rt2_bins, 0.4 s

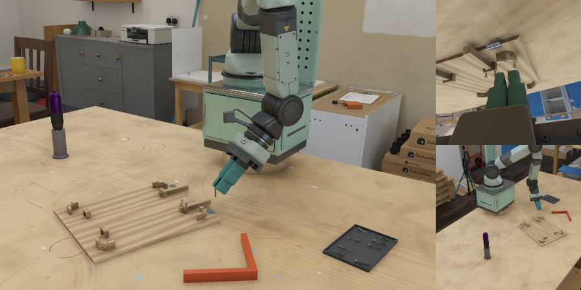R 343 112 77, 55 -34 -76, 52 85 -1, 6. Camera 1094 614 485, -78 -53 -33, -57 82 2

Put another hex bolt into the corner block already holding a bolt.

0 128 126 123 126 123 133 254
